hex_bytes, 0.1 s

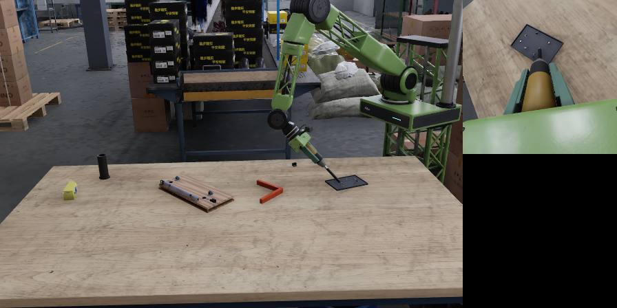R 340 752 1812, 67 69 -28, -40 1 -92, 34. Base. Camera 845, -1 37 93, 100 3 0

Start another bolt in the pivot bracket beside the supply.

8147ED8197D37FC824C4F800800800
